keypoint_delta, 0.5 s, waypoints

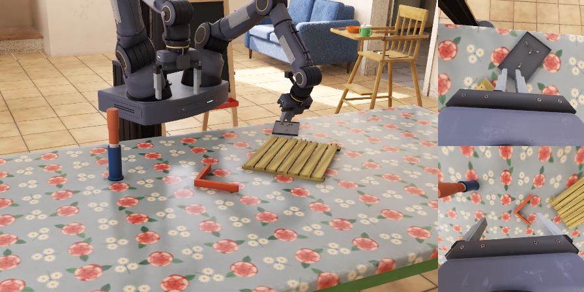R -109 423 1537, 0 100 0, 87 0 49, 110. L 258 621 1924, -23 83 51, 92 0 40, 16. Base. Camera 1446, 1 36 93, 100 -2 0

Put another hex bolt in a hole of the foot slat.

R500500500496500498503500502 L482549495559444555553444584 B500500500
